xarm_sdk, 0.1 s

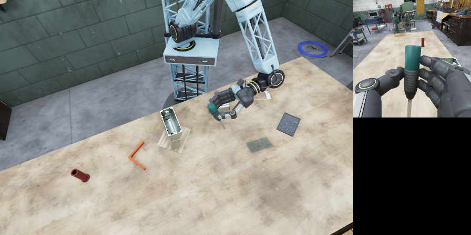R 631 267 324, 58 -77 -29, -82 -56 -13, 25, tips 0 -26 175, 30 23 178, 0 23 178, -30 22 178. Base. Camera 1110 251 970, -53 -20 -82, -21 97 -10
arm.set_servo_cartesian([631.1, 267.0, 323.8, -155.0, -71.5, -79.2])
arm.set_gripper_position(141)
arm.move_thumb(0.0, -25.8, 175.4)
arm.move_index(30.3, 23.1, 177.6)
arm.move_middle(0.0, 22.8, 177.9)
arm.move_ring(-30.3, 22.0, 177.8)
base.move(0.0, 0.0, 0.0)

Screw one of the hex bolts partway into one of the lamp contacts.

arm.set_servo_cartesian([647.8, 221.3, 342.5, -151.0, -77.1, -79.1])
arm.set_gripper_position(59)
arm.move_thumb(0.0, -3.6, 167.2)
arm.move_index(30.3, 11.5, 173.8)
arm.move_middle(0.0, 8.1, 173.0)
arm.move_ring(-30.3, 9.5, 173.2)
